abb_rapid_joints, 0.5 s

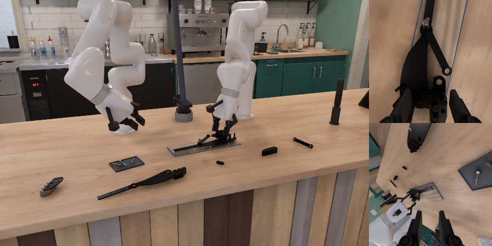R joints 17 6 -39 127 43 79 -17, 453 -329 930, -8 71 -70, -48 -64 -59, 28. L joints 65 2 -22 151 35 17 118, 361 54 823, 6 -27 -96, -96 -29 2, 61. Camera 1464 -474 1268, -90 29 -32, 31 95 -1
T_ROB_R: MoveAbsJ [16.9,6.3,-39.4,126.9,43.0,79.4,-16.6], vmax, fine, tool0;
T_ROB_R: g_MoveTo 27.6;
T_ROB_L: MoveAbsJ [64.8,1.8,-21.8,150.8,34.7,16.9,117.5], vmax, fine, tool0;
T_ROB_L: g_MoveTo 61.5;

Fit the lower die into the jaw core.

T_ROB_R: MoveAbsJ [13.4,14.2,-41.6,116.7,35.3,75.7,-12.6], vmax, fine, tool0;
T_ROB_R: g_MoveTo 54.6;
T_ROB_L: MoveAbsJ [59.7,-8.3,-24.3,151.4,15.5,25.6,124.2], vmax, fine, tool0;
